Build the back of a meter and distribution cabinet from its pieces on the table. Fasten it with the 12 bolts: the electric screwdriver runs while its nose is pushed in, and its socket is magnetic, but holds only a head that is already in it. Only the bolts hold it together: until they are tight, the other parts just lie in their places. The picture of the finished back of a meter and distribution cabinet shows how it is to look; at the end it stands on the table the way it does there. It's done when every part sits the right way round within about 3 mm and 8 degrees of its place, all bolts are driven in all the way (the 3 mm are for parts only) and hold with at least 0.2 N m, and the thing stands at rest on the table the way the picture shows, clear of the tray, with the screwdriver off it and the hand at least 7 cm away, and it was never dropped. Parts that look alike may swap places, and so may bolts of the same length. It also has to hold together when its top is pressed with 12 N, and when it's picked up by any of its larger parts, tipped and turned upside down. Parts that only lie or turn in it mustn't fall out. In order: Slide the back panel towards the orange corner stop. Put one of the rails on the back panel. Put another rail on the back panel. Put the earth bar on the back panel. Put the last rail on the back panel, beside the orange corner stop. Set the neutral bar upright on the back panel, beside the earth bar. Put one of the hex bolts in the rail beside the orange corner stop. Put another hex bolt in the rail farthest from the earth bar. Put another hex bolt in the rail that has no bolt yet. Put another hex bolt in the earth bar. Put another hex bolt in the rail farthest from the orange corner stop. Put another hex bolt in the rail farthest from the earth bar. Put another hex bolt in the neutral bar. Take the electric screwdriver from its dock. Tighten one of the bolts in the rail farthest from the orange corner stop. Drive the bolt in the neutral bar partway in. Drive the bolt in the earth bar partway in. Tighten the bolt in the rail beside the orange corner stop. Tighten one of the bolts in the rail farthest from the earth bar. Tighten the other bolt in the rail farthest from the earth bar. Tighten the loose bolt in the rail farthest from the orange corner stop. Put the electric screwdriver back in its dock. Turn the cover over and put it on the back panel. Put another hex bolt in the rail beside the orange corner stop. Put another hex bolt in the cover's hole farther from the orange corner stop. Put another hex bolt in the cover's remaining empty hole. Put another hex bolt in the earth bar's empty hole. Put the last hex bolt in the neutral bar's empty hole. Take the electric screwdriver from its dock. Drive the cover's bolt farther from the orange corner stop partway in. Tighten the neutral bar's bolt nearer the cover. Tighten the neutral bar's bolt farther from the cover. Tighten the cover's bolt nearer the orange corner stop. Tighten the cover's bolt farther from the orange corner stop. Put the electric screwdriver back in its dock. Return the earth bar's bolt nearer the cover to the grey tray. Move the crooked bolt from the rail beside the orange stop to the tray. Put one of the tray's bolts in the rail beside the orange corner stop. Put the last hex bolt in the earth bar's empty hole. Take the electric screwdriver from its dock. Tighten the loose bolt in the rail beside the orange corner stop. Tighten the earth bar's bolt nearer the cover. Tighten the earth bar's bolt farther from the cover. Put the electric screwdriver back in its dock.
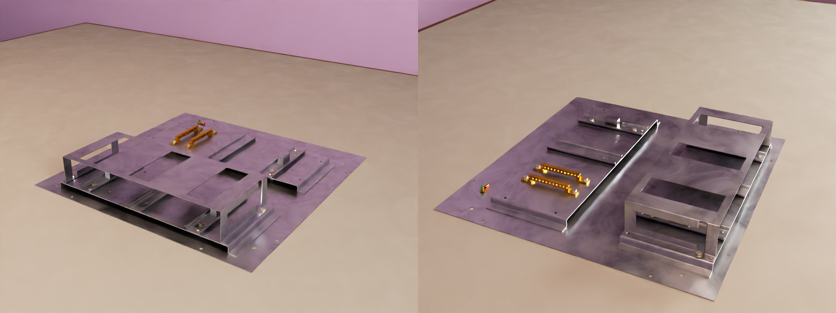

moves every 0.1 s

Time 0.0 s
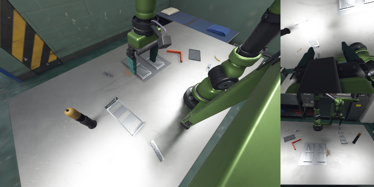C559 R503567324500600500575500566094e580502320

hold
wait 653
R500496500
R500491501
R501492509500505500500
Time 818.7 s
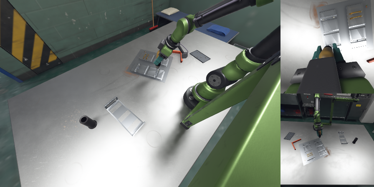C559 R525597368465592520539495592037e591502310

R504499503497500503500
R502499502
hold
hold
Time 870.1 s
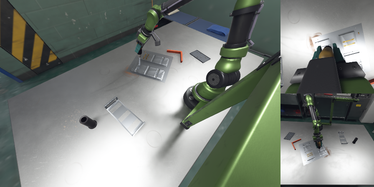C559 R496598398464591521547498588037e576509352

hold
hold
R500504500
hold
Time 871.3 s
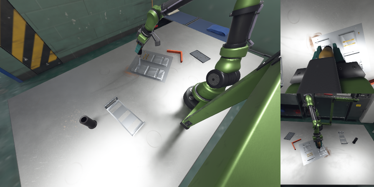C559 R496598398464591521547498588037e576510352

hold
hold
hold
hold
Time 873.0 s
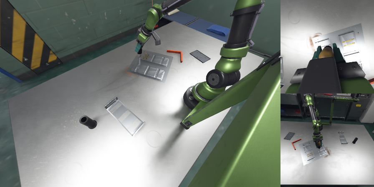C559 R496597398464591521548499588037e577509352

R500495499
R500493499
R500492500
R500493500
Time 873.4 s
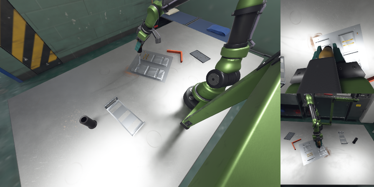C559 R496594398464591521548499588037e577509351

R500495500
R500496500
hold
hold
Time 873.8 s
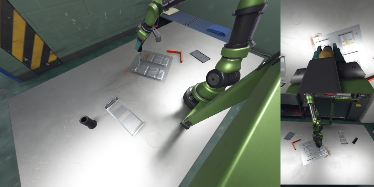C559 R496593398464591521548499588037e578508350

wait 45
R500497500
R500492499
R497485495500499500500
R491480484500497500500
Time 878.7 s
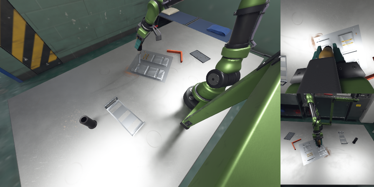C559 R495589397464591521547498588037e578508349

R485478472500495500500
R479479462500494500500e499496488
R476481455500492500500
R475483454500492500500
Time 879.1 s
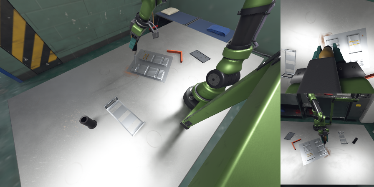C559 R487581381463591517538498592037e577506343

R474485453500492500500
R474486454500491500500
R474487454500491500500
R473490453500491501500
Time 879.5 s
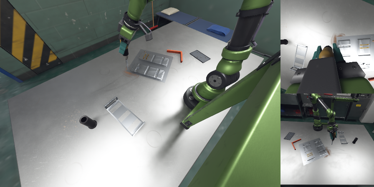C559 R475574361461591512526498597037e573506340

R473491451499491501500
R473492451499492500500
R474492452500492500500
R474492452500491500500
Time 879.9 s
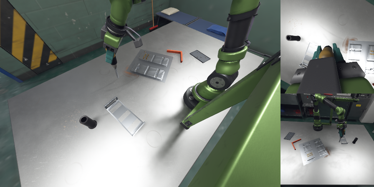C559 R463571339460591507513498599037e564508339

R474493453500491501500
R474496452500491501500
R473497452500491500500
R472497453500492500500e465519490
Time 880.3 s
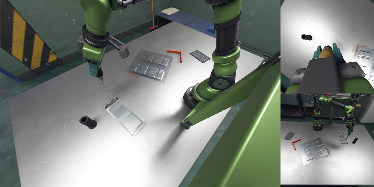C559 R452569317459591502500498600037e550514336

R471497453500491501500
R472498452499491501500
R473500451499492501500
R474503452500491501500
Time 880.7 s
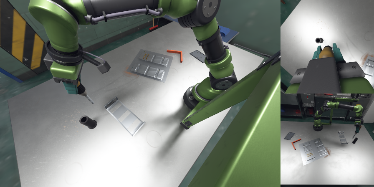C559 R439569296459591496487499599037e535524327

R476508457500492500500
R481516468500494500500
R487524481500496501500
R494531493
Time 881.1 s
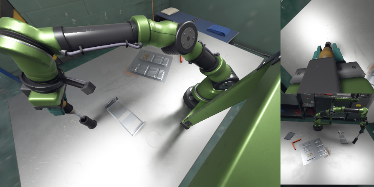C559 R431576281460591492477498597037e525536315

R499535499
R501536501
R501533501
R500526501
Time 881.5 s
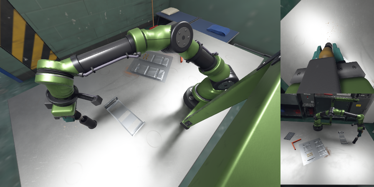C559 R431592281459591492477498597037e524537319

R500518501e496506506
R500512500
R500507500
R500503501
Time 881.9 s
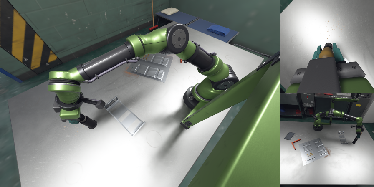C559 R431599281460591492477499597037e523539321

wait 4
R498501501500500501523
hold
hold
hold
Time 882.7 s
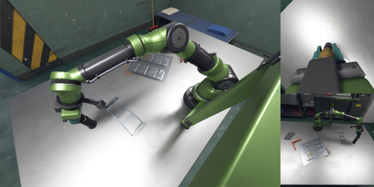C559 R431599281460591491477499597041e523539321

hold
R500500500
hold
hold
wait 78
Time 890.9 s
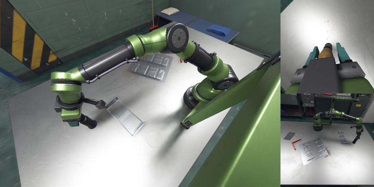C559 R430599281459591492477499597060e523539321

R502498500
R506494501
R511488503
R518481505
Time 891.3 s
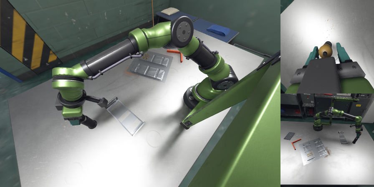C559 R434595282459591492477499597060e525536323

R523473506
R525469506
R523470506500502498500
R516477508500508495500
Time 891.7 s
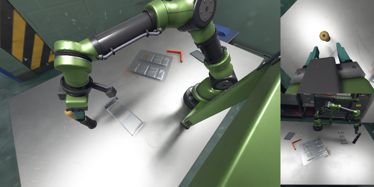C559 R444582285460591493480499598060e534525327

R510487510500516492500
R509500513500524488500
R510509517499530485464
R510513518497532485500
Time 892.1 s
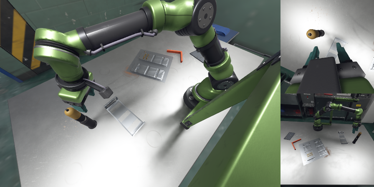C559 R448583291478597503519501598060e533526322

R510514518496532485500
R510516518494532485500
R510517518492532486500
R510518519491532488500e492512517
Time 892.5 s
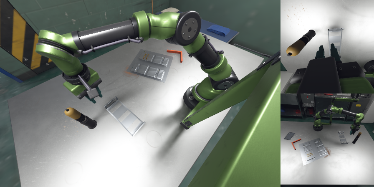C559 R453590300500600498564501577024e528532322

R510519517490532489500
R511520517488532490500
R510519518487532492500
R510520518486532494500
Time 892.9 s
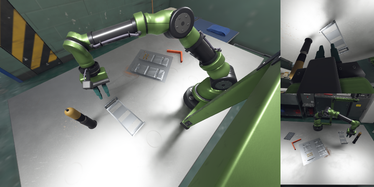C559 R457599307508597477593501537024e528534333

R511521517485532496500
R511522518484533498500
R510523518484533499500
R509524518485532501500e525495536
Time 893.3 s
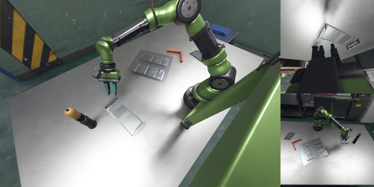C559 R462609315493588453599501487024e537530349

R509525517485532503500
R508526517486531505500
R507525516487529506500
R506523514490525506500
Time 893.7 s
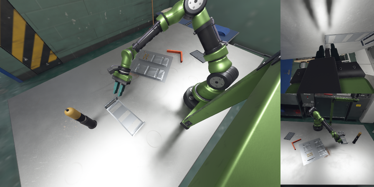C559 R466620322463575446583500444024e548531364

R503520510493519505500
R500515503496511503500
R498510499498504501500
R498505498
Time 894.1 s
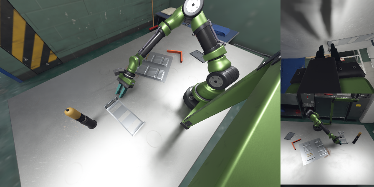C559 R466626323453571448574499432024e551536371

R499501499500500500500
hold
hold
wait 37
R499502499
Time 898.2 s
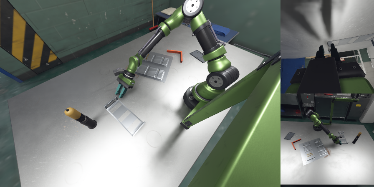C559 R466626323453571448574500433024e551536371

R498504497
R497506495
R496507495
R496506495
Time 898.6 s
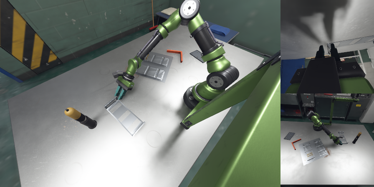C559 R464629321453571448574500433024e548538371

R497504496
R498502499
R499501500
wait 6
R500500500500500500476
hold
hold
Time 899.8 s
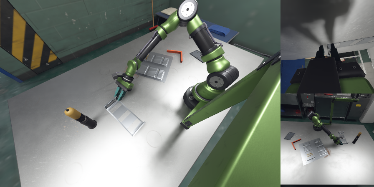C559 R463630321453571448574500433024e547539371

hold
hold
hold
hold
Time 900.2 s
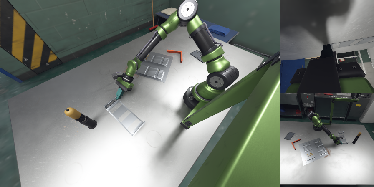C559 R463630321453571448574500433001e547539371

hold
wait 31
R500498500
R500492500
R501485502501499499500
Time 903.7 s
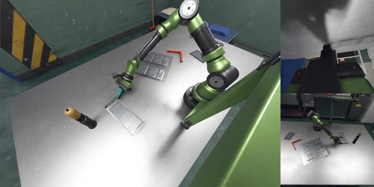C559 R463627321453571448574500433000e547538370

R503477507505499496500
R505474513510498491500
R507475520516498485500e498462450
R510477526522498480500
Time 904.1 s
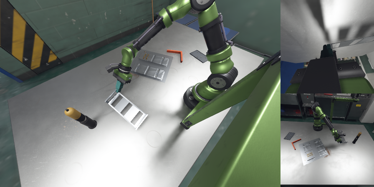C559 R466617328468587463576500435000e548523355

R511479530525497478500
R511480532527497478500
R512483534528497478500
R512485534528497478500
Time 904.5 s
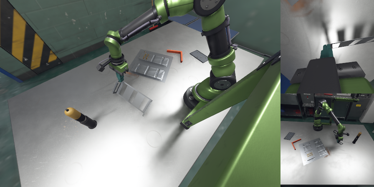C559 R471608342500600501579501439000e543519337

R512487534528497478500
R512488533528497479500
R511490532528497480500
R510494529527497481500
